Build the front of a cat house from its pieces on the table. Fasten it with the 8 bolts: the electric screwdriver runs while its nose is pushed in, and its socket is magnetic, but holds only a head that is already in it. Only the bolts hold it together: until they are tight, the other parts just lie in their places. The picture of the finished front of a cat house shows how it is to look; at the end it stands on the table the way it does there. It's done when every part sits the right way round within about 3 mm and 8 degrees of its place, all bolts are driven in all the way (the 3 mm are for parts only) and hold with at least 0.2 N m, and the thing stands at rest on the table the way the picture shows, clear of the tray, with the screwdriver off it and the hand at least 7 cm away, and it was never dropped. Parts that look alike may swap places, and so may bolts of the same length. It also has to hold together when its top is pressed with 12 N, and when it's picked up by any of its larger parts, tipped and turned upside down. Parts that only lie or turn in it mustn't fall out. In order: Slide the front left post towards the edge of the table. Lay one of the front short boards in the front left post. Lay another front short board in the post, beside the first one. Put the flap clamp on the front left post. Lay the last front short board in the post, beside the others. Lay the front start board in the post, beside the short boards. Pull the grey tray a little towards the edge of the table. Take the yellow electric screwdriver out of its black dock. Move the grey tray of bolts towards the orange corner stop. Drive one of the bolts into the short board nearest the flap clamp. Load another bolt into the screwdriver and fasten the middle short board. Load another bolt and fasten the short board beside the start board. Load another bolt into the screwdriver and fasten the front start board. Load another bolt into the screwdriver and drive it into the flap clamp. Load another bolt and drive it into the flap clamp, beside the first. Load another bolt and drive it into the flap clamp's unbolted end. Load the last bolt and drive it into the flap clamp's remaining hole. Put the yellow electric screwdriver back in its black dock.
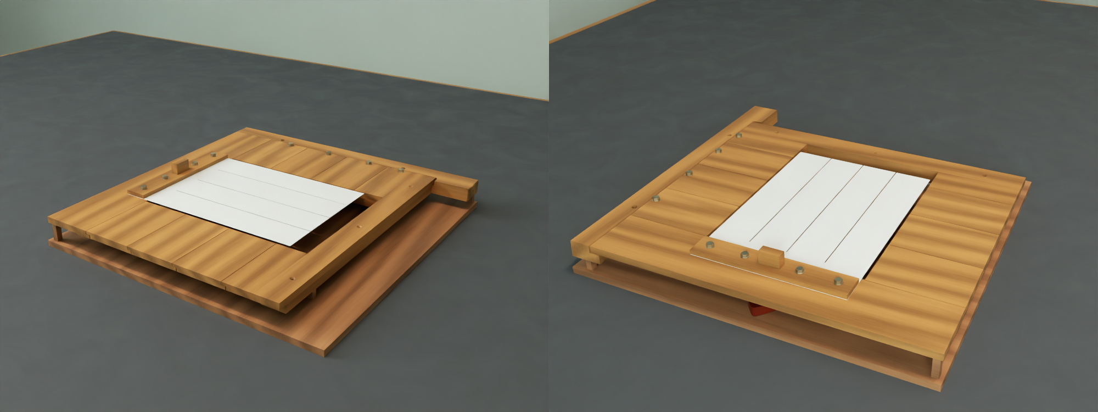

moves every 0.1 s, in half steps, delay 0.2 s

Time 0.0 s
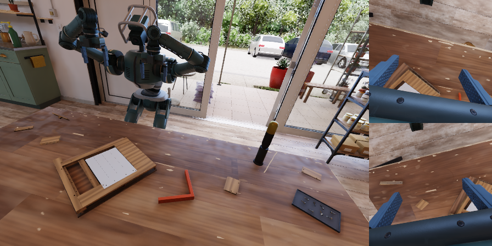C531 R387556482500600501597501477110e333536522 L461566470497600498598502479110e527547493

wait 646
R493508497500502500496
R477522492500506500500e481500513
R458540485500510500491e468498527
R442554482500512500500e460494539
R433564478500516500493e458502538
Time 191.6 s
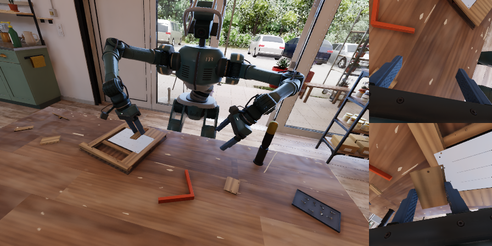C531 R456610406542590495431536562049e414535476 L544600388447584512496484599098e625548437

R444554469504478535500e538542461 L554560426476544451500
R463552480504486524500 L551554433481540456500
R483548490 L542544443485534462500
R497536496 L528532460490522473500
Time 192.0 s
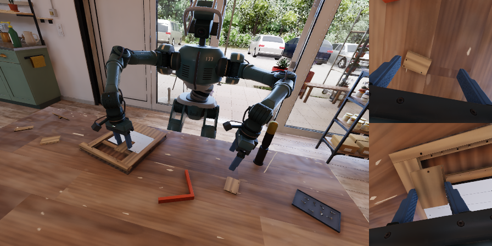C531 R440623397510599503412508547049e424542466 L556613370485599502528502596102e612547430

R503518499 L512516479494510489500
L503506495499504497503
hold
R500500500500498500500 L497500501500500500496
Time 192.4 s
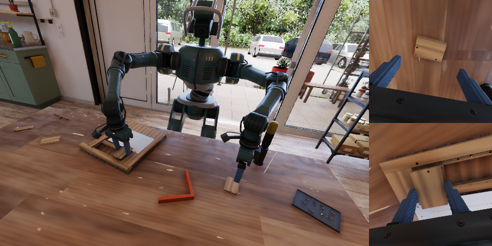C531 R439629396507600503411505545049e426548463 L560618363501600498541502591102e603549426

hold
R500500500500500500500
L500500500500500500505
hold
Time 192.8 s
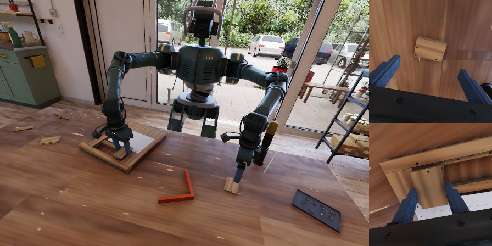C531 R439629396507600503411505545049e426548463 L560618363501600498541502591105e603549426

hold
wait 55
R500504500
R497510501
R496512498
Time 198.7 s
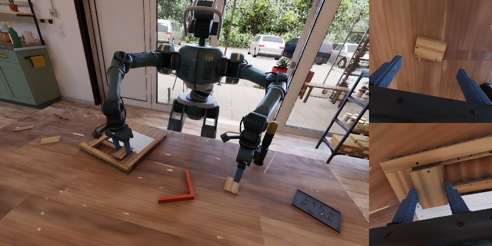C531 R439629396507600503411505545049e426548463 L560618363501600498541502591100e603549426

R495510496
R497508496
R499506497497500501500
R501506498495500502500
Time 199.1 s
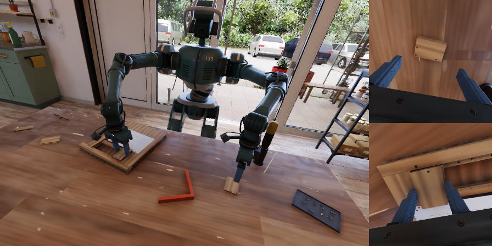C531 R438631396507600503411505545049e427549463 L560618363501600498541502591100e603549426

R500506500494502504500
R500506500494500504500
R500506500494500504500
hold
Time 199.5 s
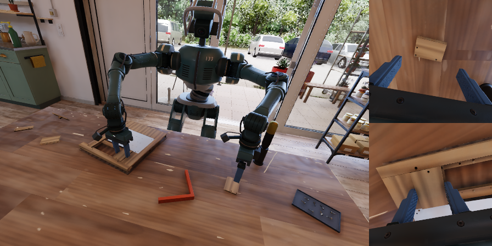C531 R438633396505600500411505545049e426549463 L560618363501600498541502591100e603549426

R500502500497500501500
R500502500500500500514
R500500500500500500506
hold
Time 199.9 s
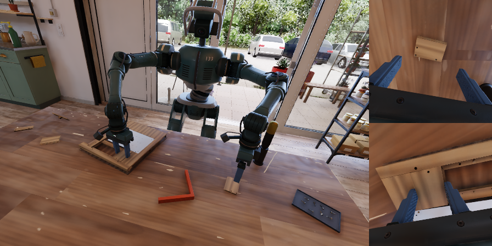C531 R438633396504600497411505545050e425548464 L560618363501600498541502591100e603549426

hold
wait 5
Re483536512
Le500498500
Re490518507 L499500502
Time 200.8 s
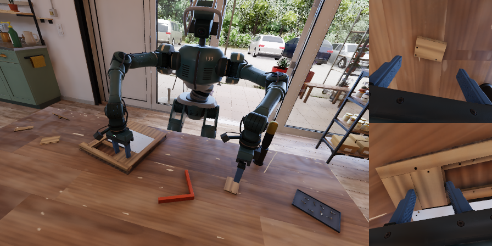C531 R438633396504600497411505545056e425548464 L560618363501600498541502591100e603549426

hold
hold
hold
hold
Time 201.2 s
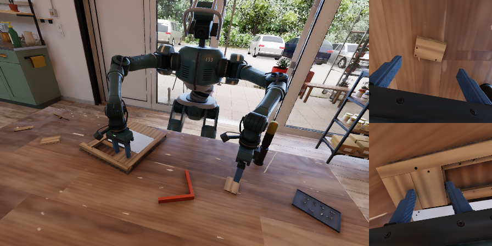C531 R438633396504600497411505545055e423553465 L560619364501600498541502591100e603549426

hold
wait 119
R500498500 L500502500
R498480499 L496508500
R498462499 L491516500
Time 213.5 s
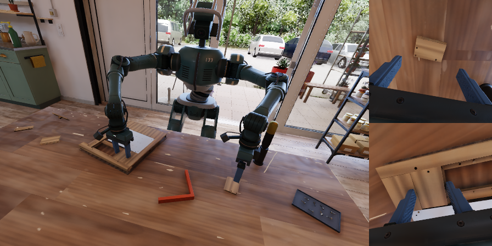C531 R438633396504600497411505545056e423553465 L560618363501600498541502591100e603549426

R498452499 L491520500
R500458500 L494518499
R500474500 L496510498
hold
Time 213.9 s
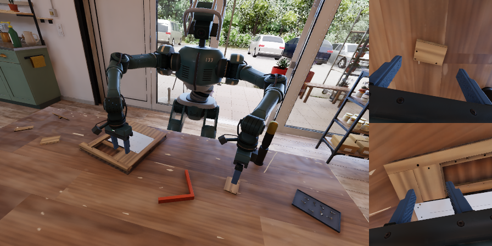C531 R438626396504600497411505545056e422550466 L559622364501600498541502591100e602551426

hold
hold
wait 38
L500506500500500500497
L500520500
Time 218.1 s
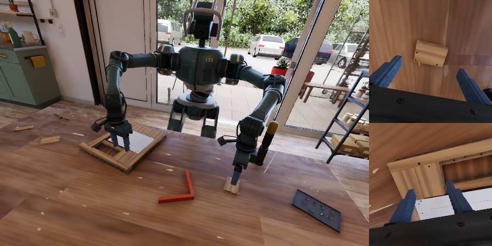C531 R438624396504600497411505545056e422548467 L558622363501600498541502591100e601551426

L500536500500500500495
L502548501
L501552498499500502496
L501550498
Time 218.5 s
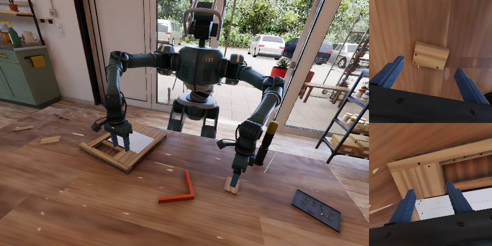C531 R438624396504600497411505545056e422548467 L558627363501600498541502591092e600553426

L500542500
L500530500
L500518500
L500510500
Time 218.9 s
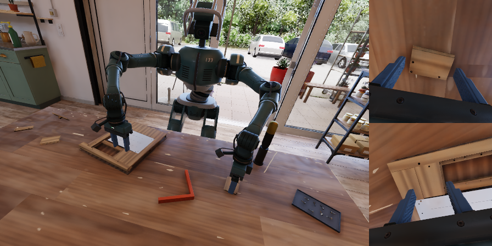C531 R438624396504600497411505545056e422548467 L559637363500600498541502591088e599559425

L500508500500500500503
hold
L500500500500500500495
L500498500500500500480
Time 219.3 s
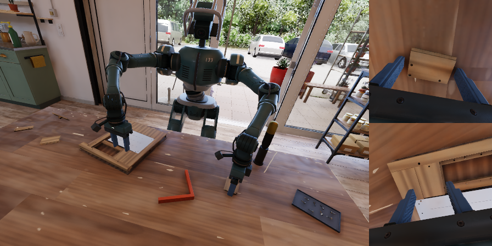C531 R438624396504600497411505545056e422548467 L559639363500600498541502591091e598561425

hold
hold
hold
hold
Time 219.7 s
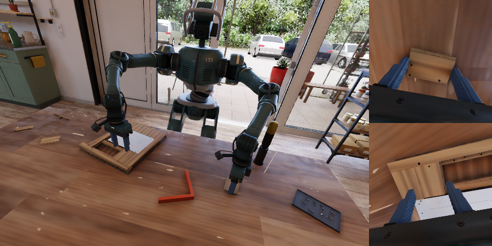C531 R438624396504600497411505545056e422548467 L559639363500600498541502591076e598561425

L500500500500500500493
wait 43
R500498500500500500504
R513490506497506492500 L500486500
R528474515496512480500 L502464501
R546458528496520467500 L499440502
R562444538496524456500 L494424504501498503500
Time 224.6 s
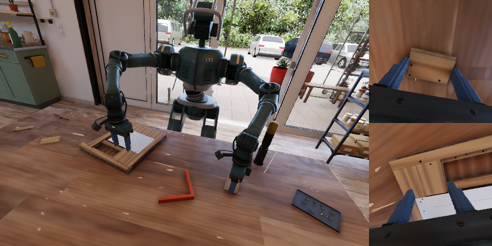C531 R440623397508600496412509547060e421548467 L559638363500600498541502591076e598560425

R572440545498528448500 L484416515502492510500
R574438544499528445500 L476414528505484518500
R576436545502528444500 L463420547511474527500
R575432546504526444505 L449428562517464539500e556476522
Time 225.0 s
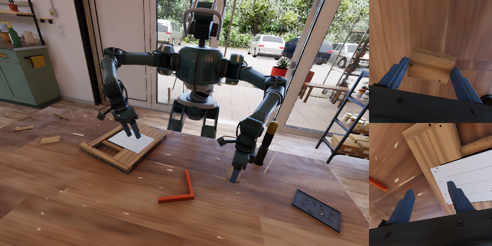C531 R451613403533594490426532559060e411546477 L557624364497600498539503592076e603553426

R575430548507524443500e465512556 L441436574523460546500
R576428549507522442500 L438440577528458548500e563500530
R575426548510520441500 L435442578533458548500
R569430550515518441500 L431446580537458548500
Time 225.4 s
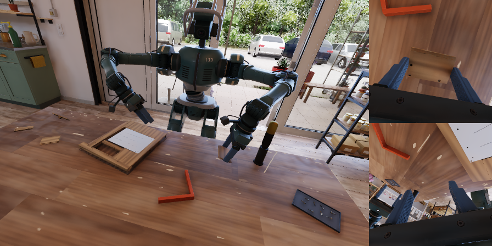C531 R468597414568571482461556573065e402549490 L547607378468594505512498599076e614547431

R567424549515514441500 L429438581541462550500
R567426551515512441500 L431434580543464549500
R567426551516508441500 L436434580547468546500
R566428548516506441504 L439434584551472546500
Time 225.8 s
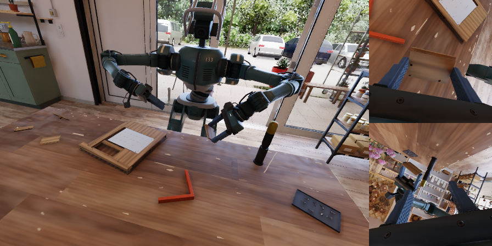C531 R483582425589540477494558581065e398553500 L534596395435575514489472595076e625550437

R555436539515504450500 L439434584554476545500
R539450529512502461500 L439432582554480545500
R525468518507500477497 L440430580555484543500e512528512
R510488507502500490500 L446432577554488541500
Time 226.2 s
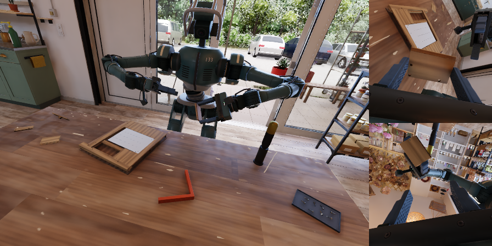C531 R495568434597507476518545587069e396560505 L521583413412543521486436575076e632555442

L454440565549492536500
L464456549539496529500
R500500500 L477472529525498518500
hold
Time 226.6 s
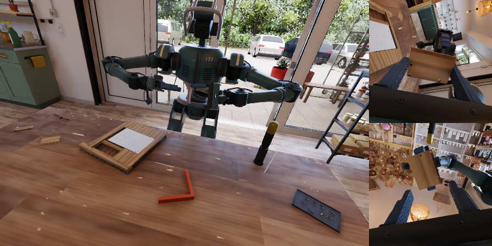C531 R497566436597501476522542588066e396562505 L510571428403510523502412547076e633562443

L499498502501500503500
hold
hold
hold
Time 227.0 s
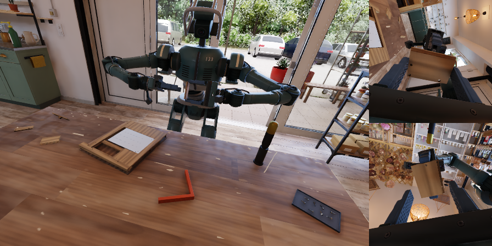C531 R498566436597501476522542588066e396562505 L508569431403502523507409540076e632566443

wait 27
R505500498500500500496
R516502494
R527502490500498500495
R531502486
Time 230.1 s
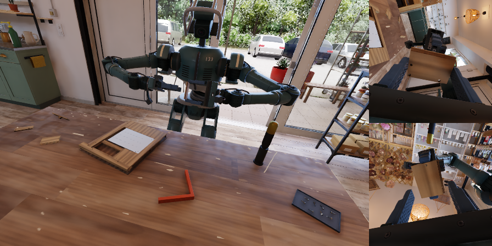C531 R498566436597501476522542588062e397562505 L508569431403502523507409540076e632566443

R528502487
R519500491
R511498494
R509500495
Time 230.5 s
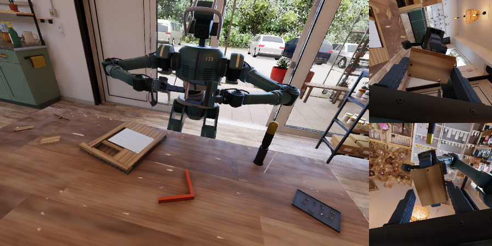C531 R504566433597501477521542588057e399564499 L508569431403502523507409540076e632566443

R508500497500500500503
hold
R502500501500500500496
R499502502500500500485
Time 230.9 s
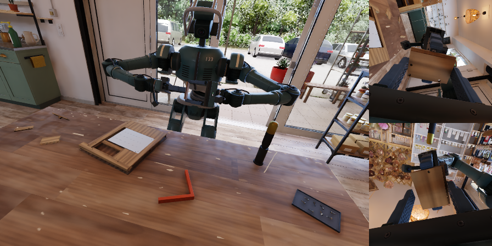C531 R506566432597501477521542588060e400564497 L508569431403502523507409540076e632566443

hold
R500500500
hold
R500500500500500500494
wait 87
L500500500500500500514
L500500500500500500512
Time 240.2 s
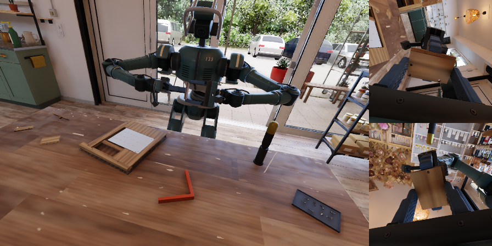C531 R506566432597501477521542588049e400564497 L508569431403502523507409540076e632566443

hold
hold
hold
L515500496
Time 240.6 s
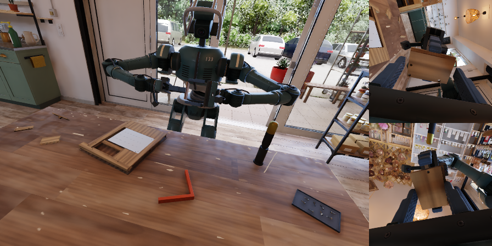C531 R506566432597501477521542588049e400564497 L508569431403502523507409540088e632566443

R498500499499500502500 L533498491
R486514493495500511500 L543498489
R466530484492498523500 L540498490
R439550474489496537500 L540512495496500489500
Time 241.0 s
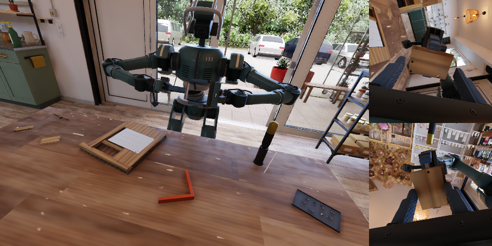C531 R506567432597502477520543588049e400564497 L512569430403502523507409540088e634566445

R420562467486494549500 L547528498494500475500
R412568466485492555500e498452499 L565548502490500460500
R412570466485490555500 L581566502489500448500e540452543
R413570464487486556500e507466481 L592576501487500443500
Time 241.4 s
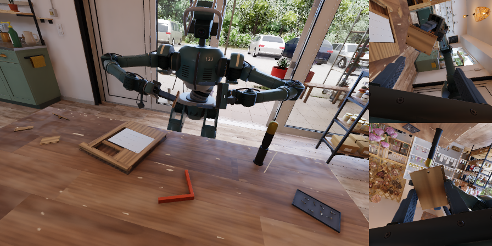C531 R492577427594527479503555584049e398557498 L522572429404514522497410543088e640562451

R412572461487484556500 L599578500487500439500e533480547
R412562461487482556500e515466467 L603570502485502438500
R408572466490480555500 L605574503485502438500e522498539
R406562465492478554500e522474462 L600568503486502440500
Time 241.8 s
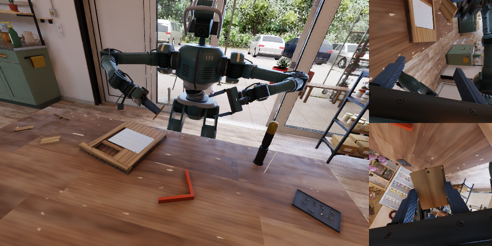C531 R473592419578560483472558577049e399550495 L543587429418554519461423551088e648552461

R403570466495476553500 L601576505487500439500
R402564463495472553500 L602570504485500438500
R405572467498472552500 L605568503486502440500
R405570467500470551500 L604568500486502440500
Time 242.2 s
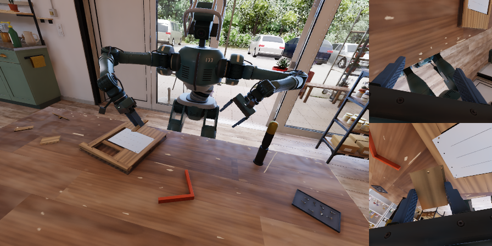C531 R453605411553584490440545566049e404547488 L564600430448585512434451557088e652553468

R410566467504470548500 L602566499486500440500
R423560471505474542500 L589552500489500448500
R440560476503480532500 L571538500490502460500
R466554484502488519500 L541522502494502475500
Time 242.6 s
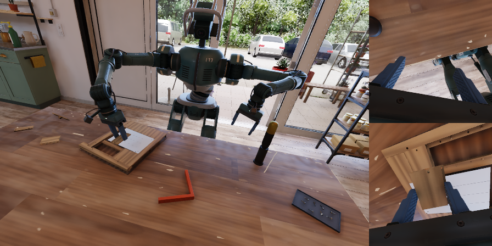C531 R433619404521598500416518551049e411547477 L586613430488599503421488560088e654553472

R487548494501494507500 L517508501
R499530497
hold
hold
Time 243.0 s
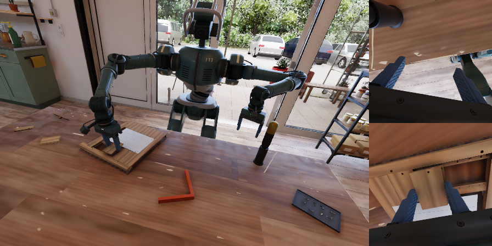C531 R427629401509600503411507545049e417552471 L593616430502600500420502561088e654554473

hold
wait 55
R501504503
R500510504499502502500
R500512504
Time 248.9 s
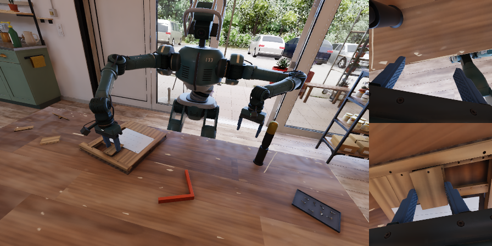C531 R427630401510600502411508545049e417553470 L593616430502600500421502561088e654554472

R500510500
R499506497
R499504497497500501500
R499504497494500504500
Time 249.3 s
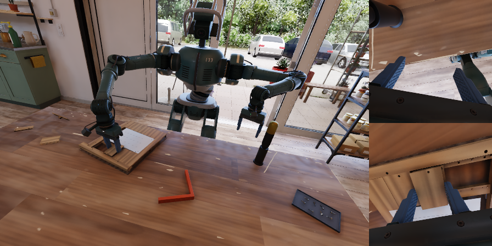C531 R427632402509600502411507545049e417553471 L593616430502600500421502561088e654554472

R500506500494502504500
R500506500494502504500
R500506500495500502500
R500506500496500503500
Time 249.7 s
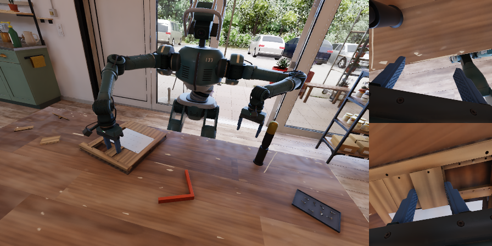C531 R427633402507600498411507546049e416553471 L593616430502600500421502561088e654554472

hold
R500502500500500500515
R500502500498500499506
hold
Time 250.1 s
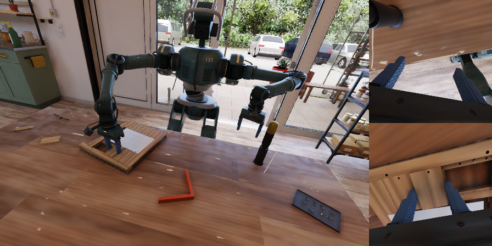C531 R427633402505600496411506546050e415553472 L593616430502600500421502561088e654554472

R500502500
hold
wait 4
Re494530508
Le499496497
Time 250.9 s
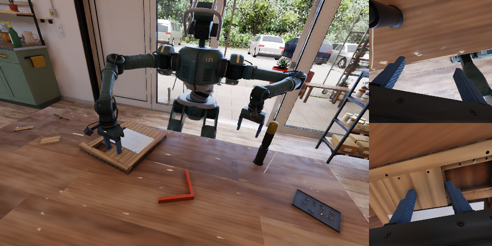C531 R427633402505600495411507546055e415553473 L593616430502600500421502561088e654554472

Re498514504
L498498499e499486497
Re499508502
Le502512501
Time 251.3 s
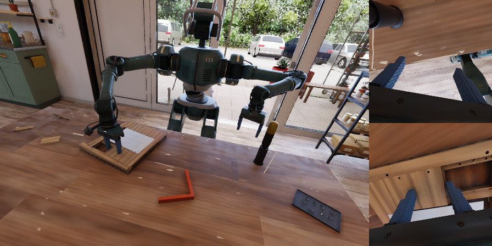C531 R427633401505600496411507546055e414556473 L593615430502600500421502561088e654552472

Re501494498
Le500510500
hold
hold
